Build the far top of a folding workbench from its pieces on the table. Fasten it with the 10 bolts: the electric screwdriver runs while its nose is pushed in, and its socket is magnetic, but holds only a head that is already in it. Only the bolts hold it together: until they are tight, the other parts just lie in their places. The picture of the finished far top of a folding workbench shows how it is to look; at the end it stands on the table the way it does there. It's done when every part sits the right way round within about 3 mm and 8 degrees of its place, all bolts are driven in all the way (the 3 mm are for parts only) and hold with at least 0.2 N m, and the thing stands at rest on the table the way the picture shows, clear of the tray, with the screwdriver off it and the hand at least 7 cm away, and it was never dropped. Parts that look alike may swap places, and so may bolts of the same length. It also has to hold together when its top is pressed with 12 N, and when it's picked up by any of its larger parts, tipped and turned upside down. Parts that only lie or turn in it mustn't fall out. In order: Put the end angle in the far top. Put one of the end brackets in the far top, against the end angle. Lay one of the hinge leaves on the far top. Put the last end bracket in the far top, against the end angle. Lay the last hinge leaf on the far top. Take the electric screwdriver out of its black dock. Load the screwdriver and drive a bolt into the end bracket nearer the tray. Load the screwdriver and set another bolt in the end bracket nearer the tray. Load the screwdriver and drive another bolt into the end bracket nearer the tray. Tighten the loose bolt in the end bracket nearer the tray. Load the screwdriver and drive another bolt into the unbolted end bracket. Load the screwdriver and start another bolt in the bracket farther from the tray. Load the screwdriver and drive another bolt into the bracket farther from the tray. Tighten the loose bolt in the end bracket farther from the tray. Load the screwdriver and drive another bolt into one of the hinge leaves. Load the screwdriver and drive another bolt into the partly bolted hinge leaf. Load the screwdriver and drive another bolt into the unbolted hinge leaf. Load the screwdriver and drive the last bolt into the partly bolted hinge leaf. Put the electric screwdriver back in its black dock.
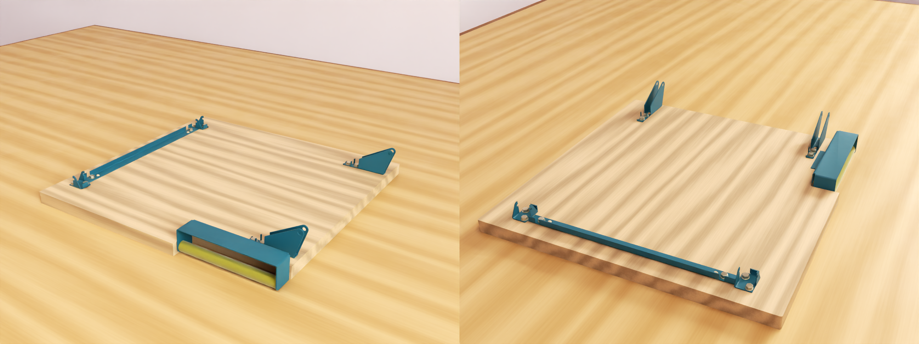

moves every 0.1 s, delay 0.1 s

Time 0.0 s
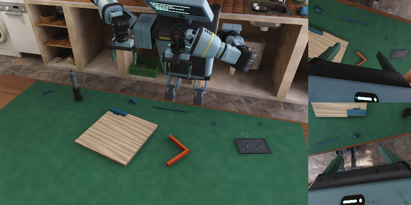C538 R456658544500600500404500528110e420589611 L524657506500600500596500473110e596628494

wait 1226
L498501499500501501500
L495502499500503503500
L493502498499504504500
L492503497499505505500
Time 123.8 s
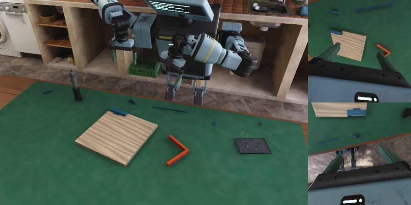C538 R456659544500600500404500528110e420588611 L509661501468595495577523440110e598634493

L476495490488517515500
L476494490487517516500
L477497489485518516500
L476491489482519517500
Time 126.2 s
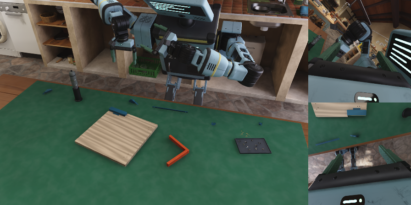C538 R456658544500600500404500528110e420589611 L490615532422485561557444560110e607647492

L513541524458515503500e493487500
L514544515459515501500
L516545505461515500500e494486500
L516544497463515498500e493489500
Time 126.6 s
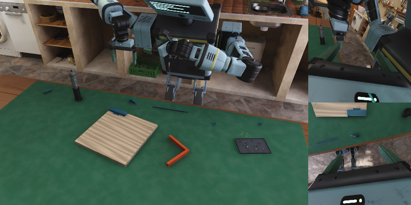C538 R456658544500600500404500528110e420588611 L496634541438527574574489566110e604641492

L517541491464515496500
L517537485466515495500e494486502
Re500497499 L517533480469514494500
L517528477472513494500e495489501
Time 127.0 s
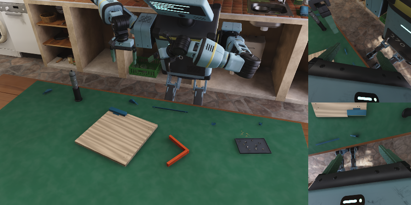C538 R456658544500600499404500528110e420588611 L504651536456567561588516546110e602636493

L518524475474512492500e495491501
Re500498500 L517515476476511492500
L517512476478511492500e495489502
Re500497499 L516509476480510492500
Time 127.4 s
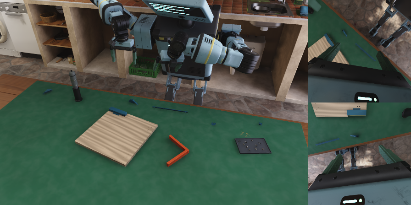C538 R456658544500600500404500528110e420590611 L512660525474590536596518522110e600631493

L514507478483508492500e495494501
Re500498500 L513502480485508493500
L512504483487507492500
L511500485489505493500e496494502
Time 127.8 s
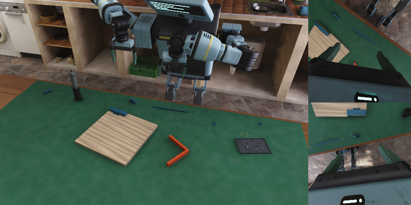C538 R456659544500600500404500528110e420588611 L518663515489598515599510505110e598628494

Re500499500 L509497487491504495500
L508499489493504495500e498497501
Re500497499 L505498491494503496500
L503500495496501497500e498501500
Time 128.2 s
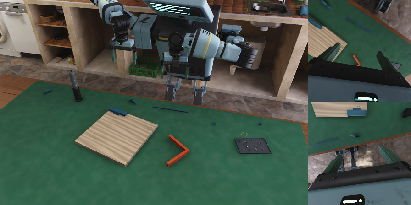C538 R456659544500600500404500528110e420590611 L522663510498600503600502498110e597625495

L502498497498501499500
hold
hold
hold
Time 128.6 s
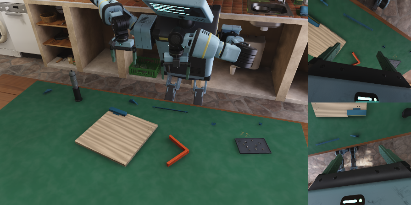C538 R456658544500600500404500528110e420590611 L523662508500600500600500497110e597625495

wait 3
L500501500500499500460
L499504501500497500460e500496501
L498508503499493500460e501492502
Re500497499 L498514505499487500463e501493501
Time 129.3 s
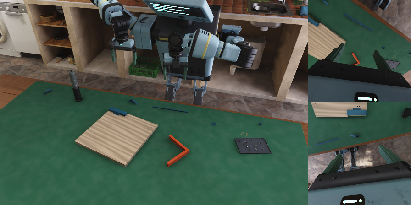C538 R456658544500600500404500528110e420590611 L522664509500600499600500502073e597623495

L497520506500482500500
L495526508500477500500
L494531510500474500500
L494530511500473501500
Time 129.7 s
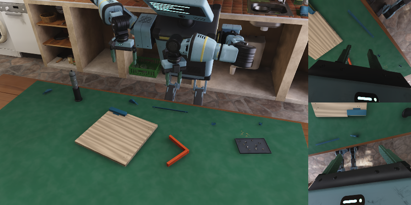C538 R456658544500600500404500528110e420589611 L521673512500600499595500530051e596624495

L494528511500472501500
L495529510500472500500
L494530510500472500500
L493530511500472500500
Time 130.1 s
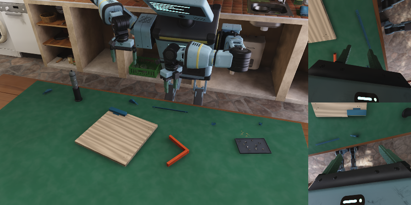C538 R456658544500600500404500528110e420589611 L518687516500600499574500567051e592630494

L492529511500473500500
L493529511500474500500
L495529509500477500500
L496528508500483501500
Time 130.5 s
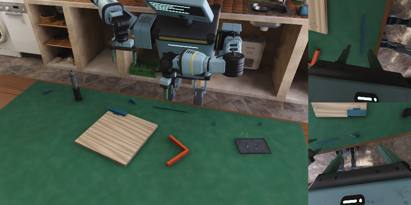C538 R456658544500600500404500528110e420589611 L515700521501600499541500591051e587636495

L498524505500488501500
L500516503500493500500
L500508502500497500500
L500504501500499500500
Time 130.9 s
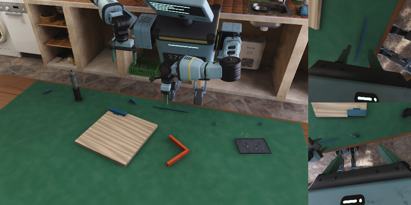C538 R456658544500600500404500528110e420589611 L514709523500600499526500597051e585642495

L500501500
hold
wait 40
L500500500500500500497
L500502500
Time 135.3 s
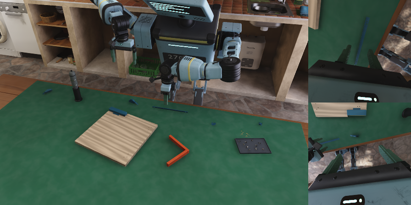C538 R456658544500600500404500528110e420589611 L514709523500600500526500597051e585642495

L501505500
L501509501500500500497
L502512501
L502515500500500500497
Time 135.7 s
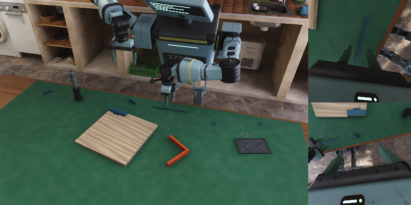C538 R456658544500600500404500528110e420589611 L514712524500600500526500597045e585643495

L502518500
L501518500500500500497
L501517500
L501514500500500501497
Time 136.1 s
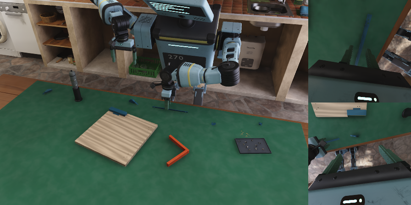C538 R456658544500600500404500528110e420589611 L515720524500600500526500597039e585648495

L500510500
L500506500500500500497
hold
L500501500500500500497
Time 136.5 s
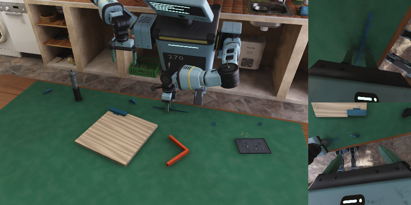C538 R456658544500600500404500528110e420589611 L515724524500600500526500597033e585651495

hold
L500500500500500500497
hold
L500500500500500500497
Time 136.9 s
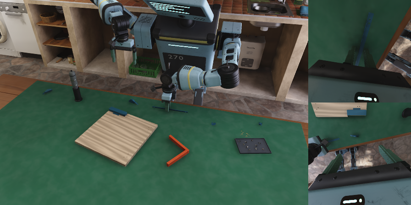C538 R456658544500600500404500528110e420589611 L515724524500600500526500597027e585651495

hold
L500500500500500500497
hold
L500500500500500500497
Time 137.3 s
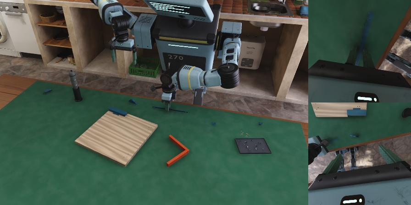C538 R456658544500600500404500528110e420589611 L515724524500600500526500597021e585651495

hold
L500500500500500500497
hold
L500500500500500500497
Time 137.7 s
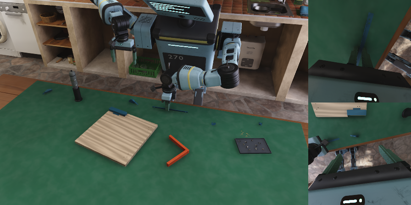C538 R456658544500600500404500528110e420589611 L515724524500600500526500597015e585651495

hold
L500500500500500500497
hold
L500500500500500500497
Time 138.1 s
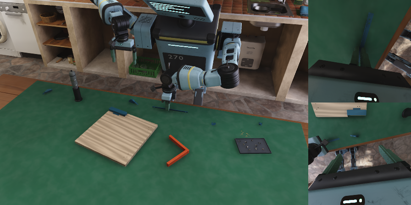C538 R456658544500600500404500528110e420589611 L515724524500600500526500597007e585651495

hold
hold
hold
L500499500
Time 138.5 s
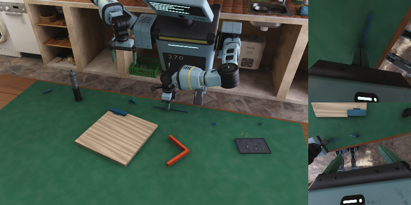C538 R456658544500600500404500528110e420589611 L515724524500600500526500597001e585651495

L500497500
L500493500
L500490500
L499487500
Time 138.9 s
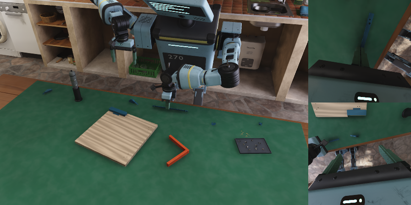C538 R456658544500600500404500528110e420589611 L515722524500600500526500597001e585650495

L499486501
L500486501
L501488500
L501490500
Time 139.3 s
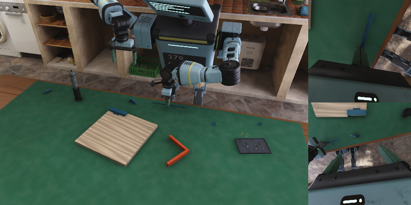C538 R456658544500600500404500528110e420589611 L515716524500600500526500597001e585647495

L501492500
L500495499
hold
L500499500
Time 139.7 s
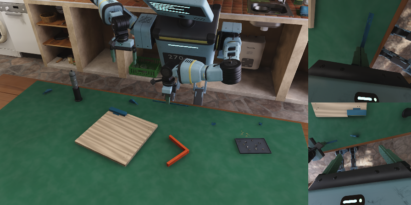C538 R456658544500600500404500528110e420589611 L515713524500600500526500597001e586645495

L500499500
hold
hold
hold
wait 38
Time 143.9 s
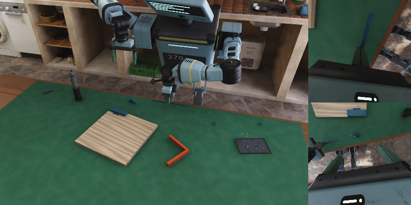C538 R456658544500600500404500528110e420589611 L515713524500600500526500597001e586645495

hold
B501498500
B502493500
B503487500
B504482500
B505478500
